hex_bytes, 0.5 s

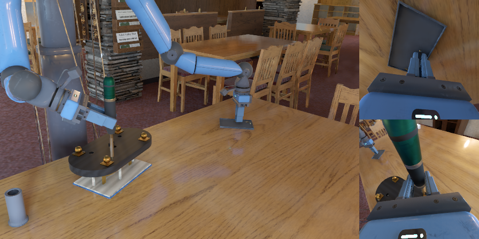R -174 341 805, 88 45 17, 19 0 -98, 30. L 288 554 1372, 0 100 -1, -12 1 99, 9. Base. Camera 573, 1 38 92, 100 -3 0

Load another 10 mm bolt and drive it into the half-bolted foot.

79E7FC831800800800FFF80980184A7FE8087F8FFF800800800
